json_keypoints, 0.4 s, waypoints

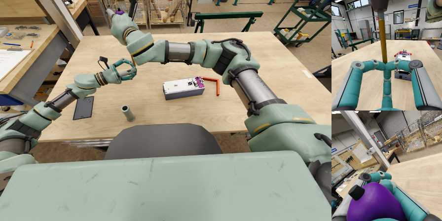R 617 169 364, 86 50 -1, 23 -40 -89, 12, tips 0 3 135, -14 -8 57, 19 -12 85. L 551 124 191, 41 -91 2, -82 -36 45, 0, tips 0 6 131, 5 -7 133, -9 -4 133. Base. Camera 92 -1 563, 49 -3 -87, -5 -100 0
{"right": {"points": [512.9, 108.2, 364.7, 612.9, 175.0, 378.1, 620.1, 162.2, 349.6], "thumb": [0.0, 3.5, 135.1], "index": [-13.9, -8.3, 57.0], "middle": [18.7, -12.2, 85.2]}, "left": {"points": [501.7, 233.0, 189.1, 542.5, 120.0, 195.8, 558.9, 127.1, 186.9], "thumb": [0.0, 5.5, 130.7], "index": [4.7, -6.8, 133.3], "middle": [-9.3, -3.6, 133.2]}, "base": [0.0, 0.0, 0.000]}

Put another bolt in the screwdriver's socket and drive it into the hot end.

{"right": {"points": [510.2, 107.0, 367.2, 611.6, 171.5, 375.6, 616.1, 163.6, 357.8], "thumb": [0.0, 5.7, 134.5], "index": [12.1, 11.7, 20.0], "middle": [-22.6, 2.0, 21.1]}, "left": {"points": [501.7, 233.2, 190.9, 542.6, 120.1, 197.6, 559.0, 127.3, 188.6], "thumb": [0.0, 4.6, 130.2], "index": [2.0, -1.4, 129.3], "middle": [-2.2, -1.9, 129.2]}, "base": [0.1, -0.1, 0.000]}
